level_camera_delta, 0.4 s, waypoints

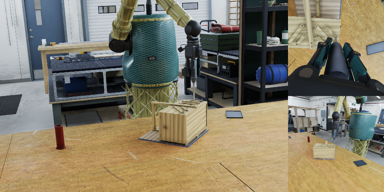R 250 311 1846, 0 100 0, 70 0 71, 32. Base. Camera 626, -1 22 97, 100 5 0

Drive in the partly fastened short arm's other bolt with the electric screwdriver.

R500504500500500500491
